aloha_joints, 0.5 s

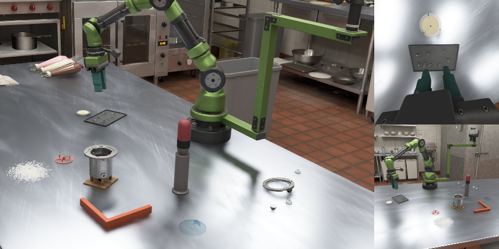R joints 35 30 -24 94 -10 78 -34, 252 -335 118, -8 9 -99, -77 -64 0, 26. Camera 1037 1230 657, -57 -74 -36, -81 59 6
[0.608, 0.522, -0.417, 1.646, -0.174, 1.356, -0.586, 0.28]

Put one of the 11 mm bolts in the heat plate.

[0.674, 0.443, -0.301, 1.846, -0.178, 1.083, -1.007, 0.28]
